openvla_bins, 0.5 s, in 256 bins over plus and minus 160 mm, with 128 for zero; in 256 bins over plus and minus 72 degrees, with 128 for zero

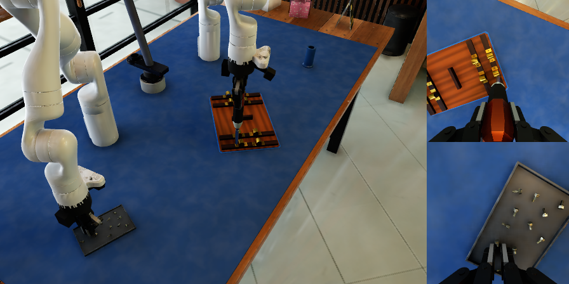R -340 230 953, 0 72 69, 89 31 -32, 8. L 78 -131 1067, 0 72 69, -23 67 -70, 30. Camera 1617, 0 -72 -70

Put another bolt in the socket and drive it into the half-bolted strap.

128 128 128 128 127 127 9 128 129 129 128 128 128 1
